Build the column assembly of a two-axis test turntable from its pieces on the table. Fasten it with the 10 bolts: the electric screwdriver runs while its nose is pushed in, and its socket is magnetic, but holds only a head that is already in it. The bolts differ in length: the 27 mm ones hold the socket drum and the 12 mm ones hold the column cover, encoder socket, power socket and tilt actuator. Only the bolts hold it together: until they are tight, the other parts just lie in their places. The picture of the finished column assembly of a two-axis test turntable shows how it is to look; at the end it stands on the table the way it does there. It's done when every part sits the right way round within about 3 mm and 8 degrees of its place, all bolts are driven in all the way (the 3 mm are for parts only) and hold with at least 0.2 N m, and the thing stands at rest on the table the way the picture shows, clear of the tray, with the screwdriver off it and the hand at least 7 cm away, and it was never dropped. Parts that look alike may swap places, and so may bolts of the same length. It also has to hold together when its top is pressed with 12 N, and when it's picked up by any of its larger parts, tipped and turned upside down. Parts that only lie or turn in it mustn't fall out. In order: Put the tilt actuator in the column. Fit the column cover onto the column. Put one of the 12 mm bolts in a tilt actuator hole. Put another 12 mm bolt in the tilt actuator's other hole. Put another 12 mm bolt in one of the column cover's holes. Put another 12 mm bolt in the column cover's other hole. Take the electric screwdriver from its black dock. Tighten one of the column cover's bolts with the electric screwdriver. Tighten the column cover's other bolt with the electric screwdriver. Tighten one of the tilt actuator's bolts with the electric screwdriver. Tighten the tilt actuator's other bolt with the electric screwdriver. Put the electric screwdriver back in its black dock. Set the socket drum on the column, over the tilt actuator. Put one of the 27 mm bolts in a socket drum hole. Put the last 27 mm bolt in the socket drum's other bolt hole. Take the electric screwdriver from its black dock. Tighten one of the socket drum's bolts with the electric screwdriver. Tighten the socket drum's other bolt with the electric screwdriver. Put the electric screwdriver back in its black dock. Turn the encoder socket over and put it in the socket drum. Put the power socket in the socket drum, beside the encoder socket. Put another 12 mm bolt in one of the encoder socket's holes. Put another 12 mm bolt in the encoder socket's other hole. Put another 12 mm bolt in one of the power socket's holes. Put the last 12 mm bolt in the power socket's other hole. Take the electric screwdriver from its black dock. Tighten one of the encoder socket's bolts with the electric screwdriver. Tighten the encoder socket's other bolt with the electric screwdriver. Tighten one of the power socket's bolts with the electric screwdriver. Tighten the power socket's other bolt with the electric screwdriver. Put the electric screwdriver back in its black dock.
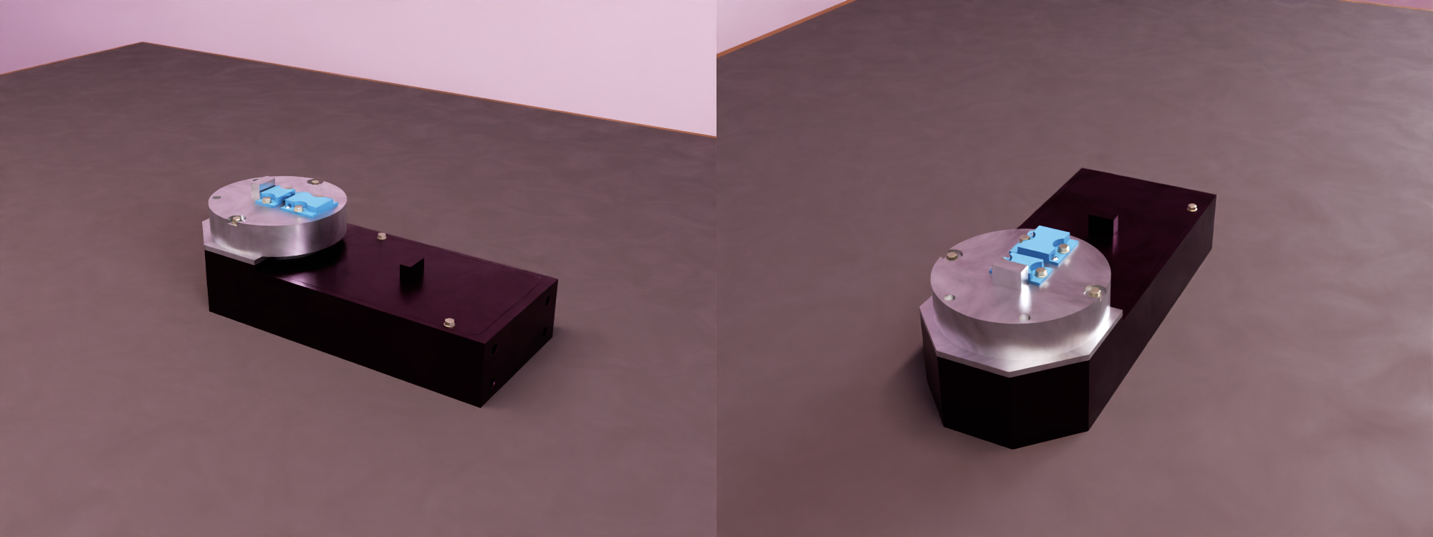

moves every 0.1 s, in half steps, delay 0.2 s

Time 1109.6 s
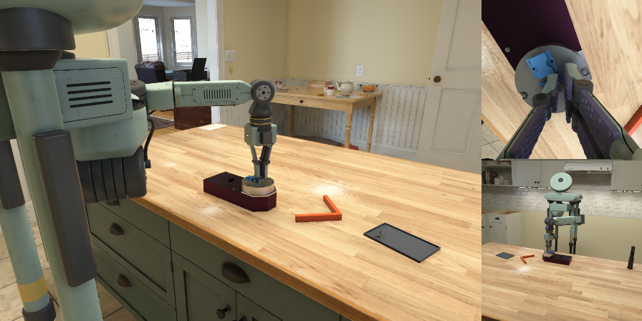C519 R515589489500600500591500541006e428530466

hold
hold
hold
R500504500
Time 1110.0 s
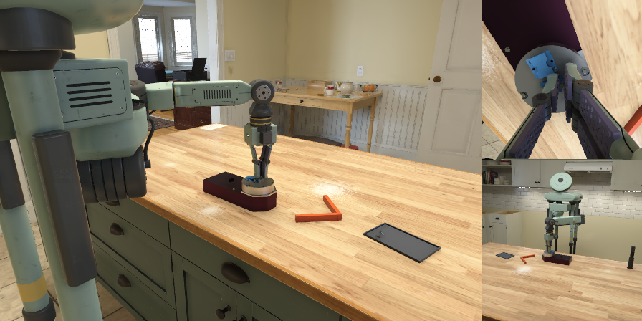C519 R515589489500600500591500541006e428530466

hold
R499502498
hold
hold
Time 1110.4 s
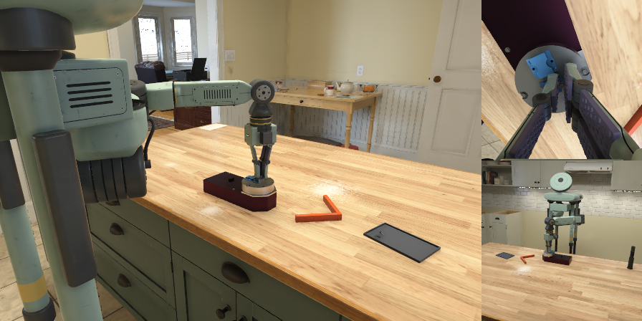C519 R515589489500600500591500541006e428530466

hold
R497502500
R498504501
R500506500
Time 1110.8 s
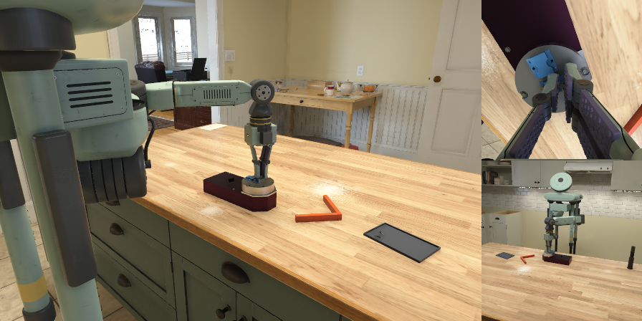C519 R515589489500600500591500541006e428530466

hold
hold
R500506500
hold
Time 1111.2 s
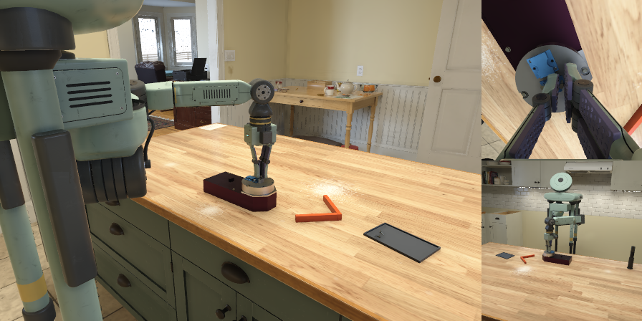C519 R515589489500600500591500541006e428530466

hold
hold
hold
hold
